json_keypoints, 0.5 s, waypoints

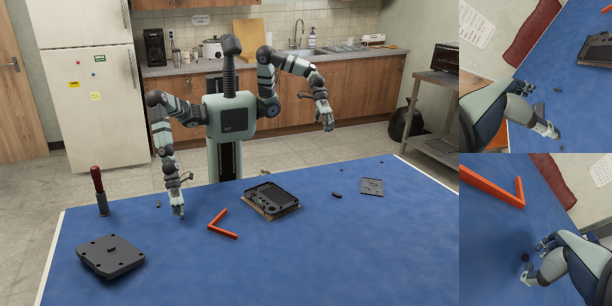R 530 -355 777, 5 0 -100, 100 0 5, 17, tips 14 19 91, 14 60 91, 6 37 62, -8 34 55. L 412 329 1037, 0 0 -100, -100 0 0, 81, tips 13 10 103, 18 -89 104, 3 -89 105, -11 -90 102. Base. Camera 1677 -441 1615, -87 23 -44, 27 96 -3
{"right": {"points": [524.4, -354.5, 897.1, 511.9, -354.6, 776.3, 549.0, -354.8, 778.2], "thumb": [13.7, 18.5, 90.5], "index": [13.9, 59.7, 91.4], "middle": [5.6, 36.8, 61.9], "ring": [-8.4, 33.9, 55.1]}, "left": {"points": [412.6, 329.1, 1156.6, 361.9, 329.0, 1036.8, 462.5, 329.1, 1036.5], "thumb": [12.6, 10.3, 103.3], "index": [17.7, -89.0, 104.3], "middle": [3.4, -89.5, 105.3], "ring": [-10.6, -90.1, 102.1]}, "base": [0.0, 0.0, 0.000]}

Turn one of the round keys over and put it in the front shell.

{"right": {"points": [524.9, -352.0, 875.5, 512.7, -351.3, 754.7, 548.9, -351.4, 756.5], "thumb": [13.7, 19.5, 90.5], "index": [13.9, 59.6, 91.4], "middle": [5.6, 36.8, 62.0], "ring": [-8.4, 33.9, 55.2]}, "left": {"points": [412.4, 328.9, 1156.8, 361.6, 328.8, 1036.9, 462.2, 328.9, 1036.6]}}
